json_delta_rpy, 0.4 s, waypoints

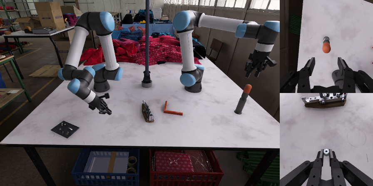R 487 -261 71, -21 55 -81, 97 22 -10, 14. L 394 647 295, 0 0 -100, 26 -97 0, 60. Camera 1267 -17 686, -85 -3 -52, -3 100 -1

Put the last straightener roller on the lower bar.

{"right": {"position": {"x": -20.1, "y": 165.5, "z": 1.7}, "rotation": {"roll": 23.5, "pitch": 1.3, "yaw": 1.1}, "grip": 0.15}, "left": {"position": {"x": -0.1, "y": 0.1, "z": 0.0}}}
